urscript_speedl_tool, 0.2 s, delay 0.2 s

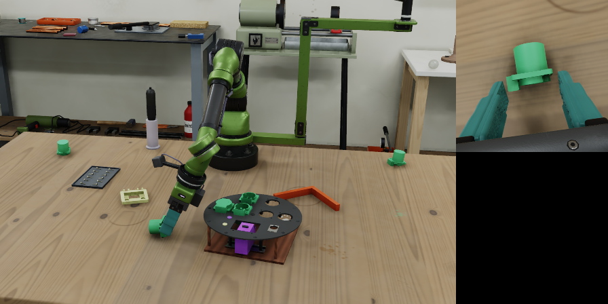R -138 670 1253, -39 92 6, 15 0 99, 59. Camera 1466, 0 36 93, 100 -1 0

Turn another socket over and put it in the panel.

speedl(in_tool([-0.004, 0.001, 0.012, 0.00, 0.00, 0.00]), a=5)
rq_move(94)
